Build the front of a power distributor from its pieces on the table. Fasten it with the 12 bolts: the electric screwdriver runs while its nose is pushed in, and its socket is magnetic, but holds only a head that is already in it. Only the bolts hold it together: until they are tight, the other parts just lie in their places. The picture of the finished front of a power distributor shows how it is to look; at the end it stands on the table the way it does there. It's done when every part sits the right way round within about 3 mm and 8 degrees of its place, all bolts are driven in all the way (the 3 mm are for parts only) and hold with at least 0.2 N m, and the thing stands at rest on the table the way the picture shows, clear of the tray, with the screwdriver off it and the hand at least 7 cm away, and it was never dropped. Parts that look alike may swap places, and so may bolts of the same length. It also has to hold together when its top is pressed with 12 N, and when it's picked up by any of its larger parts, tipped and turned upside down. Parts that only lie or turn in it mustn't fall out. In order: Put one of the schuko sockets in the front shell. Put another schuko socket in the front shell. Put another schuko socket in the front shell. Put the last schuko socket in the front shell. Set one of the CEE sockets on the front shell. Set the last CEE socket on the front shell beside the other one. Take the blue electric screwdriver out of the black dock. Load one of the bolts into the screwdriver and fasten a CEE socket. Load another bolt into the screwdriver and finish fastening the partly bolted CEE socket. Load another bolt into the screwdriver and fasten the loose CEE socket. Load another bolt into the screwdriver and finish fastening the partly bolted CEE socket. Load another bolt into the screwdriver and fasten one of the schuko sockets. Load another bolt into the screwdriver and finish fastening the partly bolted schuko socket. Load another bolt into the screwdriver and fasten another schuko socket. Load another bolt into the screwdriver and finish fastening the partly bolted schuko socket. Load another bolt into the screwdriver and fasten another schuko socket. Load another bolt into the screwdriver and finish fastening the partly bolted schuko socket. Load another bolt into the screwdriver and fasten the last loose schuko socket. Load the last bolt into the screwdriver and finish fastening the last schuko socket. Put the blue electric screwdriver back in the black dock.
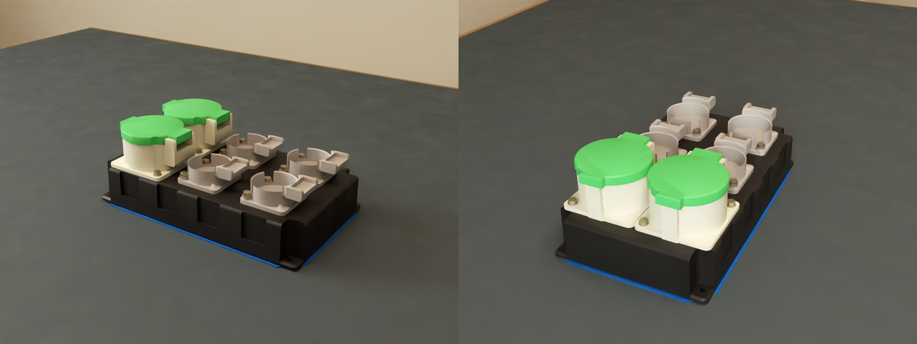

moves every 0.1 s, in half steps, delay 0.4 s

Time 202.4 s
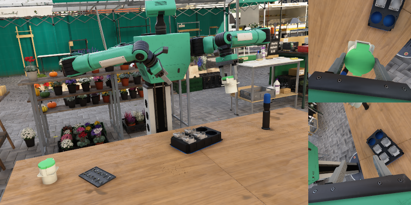C515 R511556568554571545518543412067e394531571 L592569591512598484440520577068e658517658

L444588478497504499500
L445586475496504497500
L452582479
L462578485
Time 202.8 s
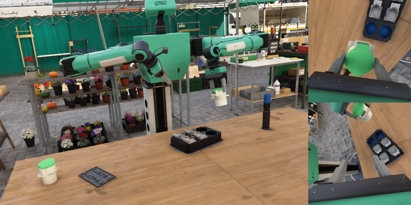C515 R511556568554571545518543412067e394531571 L577585585514597483442522579068e649523641

L478564494497502499500e475536480
L494548501
L502524504
hold
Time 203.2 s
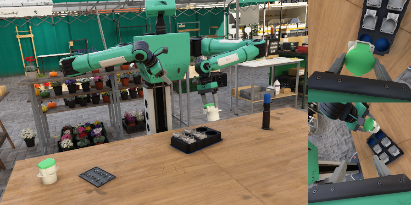C515 R511556568554571545518543412067e394531571 L565603580515597481444524579068e640534630

L503498501
hold
hold
hold
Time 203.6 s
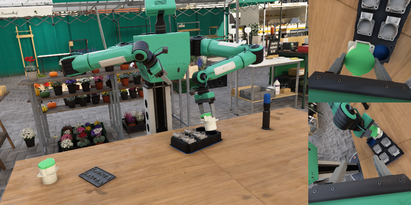C515 R511556568554571545518543412067e394531571 L562614579515597480445525580068e637540627

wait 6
L501500502
L501504502
L501508502
L499508503501500502500
L500510504
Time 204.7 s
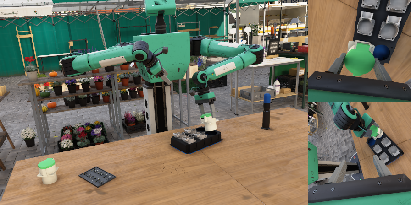C515 R511556568554571545518543412067e394531571 L563615578515597480445525580068e637540627

L502510504
L502510504
L497504506
L494500510
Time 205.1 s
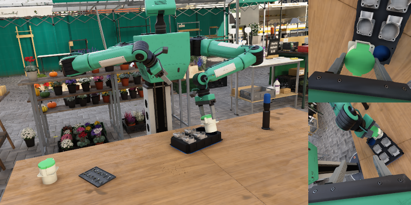C515 R511556568554571545518543412067e394531571 L563617578514597480445524580068e637541627

L496496509501500502500
L500498504506500506500
L500498500512500509500
L502500499512500509500
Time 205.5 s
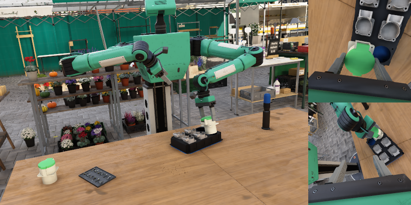C515 R511556568554571545518543412067e394531571 L562619579514597480445524580068e637542627

L502500499512500509500
L502500499513500511500
L502500499515500510500
L502500499512500509500
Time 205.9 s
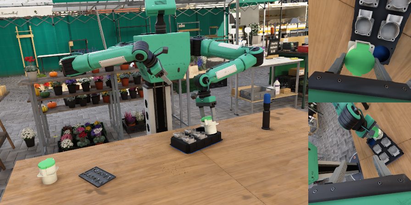C515 R511556568554571546518543412067e394531571 L563619578511598485444519581068e637543628

L502502499512500509500
L502502499511500508500
L502504499508500507500
L503506501e498502496
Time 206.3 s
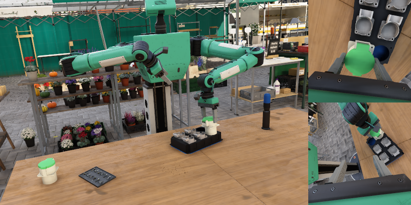C515 R511556568554571545518543412067e394531571 L564620577506600493443509582068e638543629

L501508502
L500506500
L500506500
L501508502
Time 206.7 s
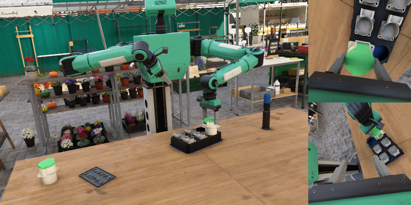C515 R511556568554571545518543412067e394531571 L565621576501600499443501582068e638544629

L501508502500500500500
L501508502
L501508502
L499508503
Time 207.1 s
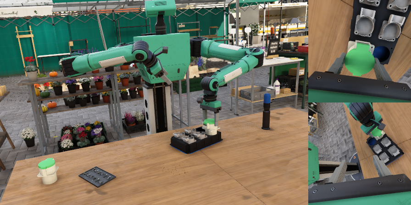C515 R511556568554571545518543412067e394531571 L565623576501600500443501582068e638545629

L499508503
L499508503
L501508502
L501510502
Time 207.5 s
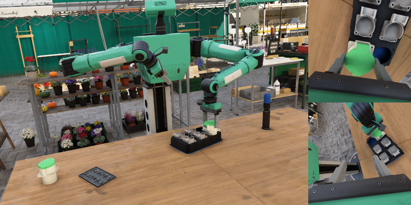C515 R511556568554571545518543412067e394531571 L565626576501600500443501582068e637546629

L499510503
L499508503
L499508503
L499508503
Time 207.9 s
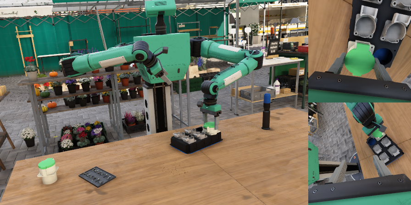C515 R511556568554571545518543412067e394531571 L565628576501600500443501582068e637548629

L499510503
hold
L500498500500500500500
hold
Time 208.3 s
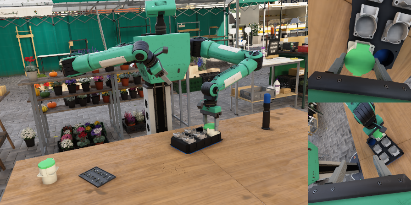C515 R511556568554571545518543412067e394531571 L565630576500600500443500582068e637549629

hold
L499498503
hold
hold
hold
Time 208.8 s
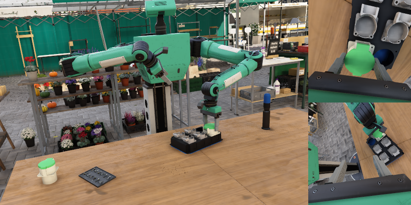C515 R511556568554571546518543412067e394531571 L565630576500600500443500582068e637549629

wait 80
L498500501500500500514
L499500503500500500506
R498498501500500500539 L501498502
R486504496498500501500 L501484502
